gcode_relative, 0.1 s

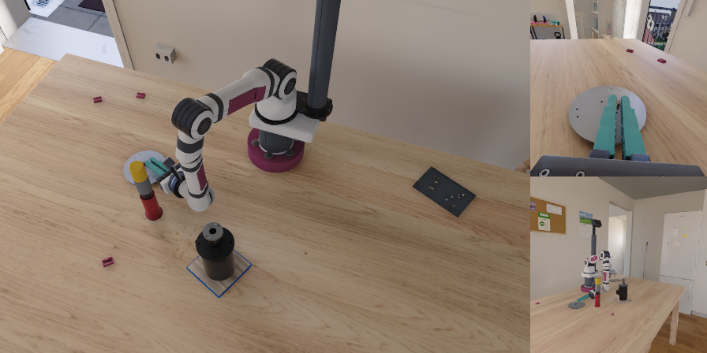R 193 -313 36, -40 -87 -29, -91 42 -1, 6. Camera 844 283 1118, -54 -20 -82, -34 94 -1

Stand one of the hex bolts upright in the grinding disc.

G91 G1 X0.0 Y0.0 Z0.0 A0.0 B0.0 C0.0 S0.3
